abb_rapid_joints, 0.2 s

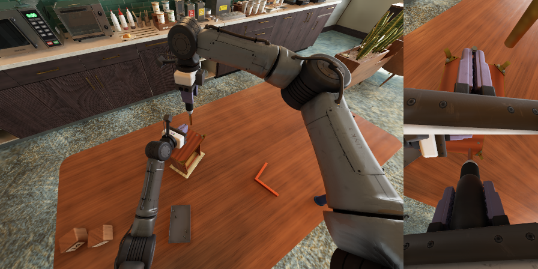R joints 105 31 -90 81 102 -99 3, 593 -175 455, 0 1 -100, 73 -69 0, 34. L joints 35 -7 -31 83 41 -47 154, 617 -141 261, 53 -80 -28, -83 -55 0, 3. Torso joints 382. Base. Head -27 54. Camera 225 -33 762, 52 -27 -81, -45 -89 0
T_ROB_R: MoveAbsJ [105.1,31.3,-90.1,80.5,101.7,-99.1,3.5], vmax, fine, tool0;
T_ROB_R: g_MoveTo 34.4;
T_ROB_L: MoveAbsJ [34.9,-7.4,-31.0,83.2,40.8,-46.8,154.4], vmax, fine, tool0;
T_ROB_L: g_MoveTo 2.6;
Set_torso [381.8];
Set_base [0.0,0.0,0.0];
Set_head [-27.0,53.9];

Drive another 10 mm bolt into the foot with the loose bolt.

T_ROB_R: MoveAbsJ [104.7,27.8,-90.0,74.9,101.0,-99.3,1.3], vmax, fine, tool0;
T_ROB_R: g_MoveTo 0.0;
T_ROB_L: MoveAbsJ [35.0,-7.4,-31.0,83.1,40.8,-46.8,154.3], vmax, fine, tool0;
T_ROB_L: g_MoveTo 5.5;
Set_base [0.1,0.0,0.0];
Set_head [-27.1,53.9];
